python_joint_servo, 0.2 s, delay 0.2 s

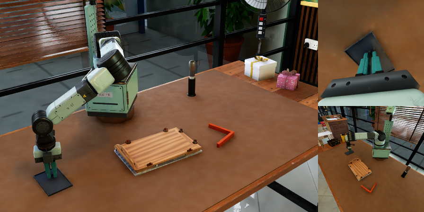R joints 65 83 -60 92 -97 -60 94, -109 -536 23, 0 0 -100, 92 39 0, 11. Camera 485 -1601 875, -14 88 -45, 99 15 -2
arm.servo_j([1.135, 1.449, -1.040, 1.600, -1.698, -1.043, 1.642])
arm.gripper.move(0.011)

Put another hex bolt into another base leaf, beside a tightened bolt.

arm.servo_j([1.133, 1.468, -1.048, 1.594, -1.678, -1.050, 1.638])
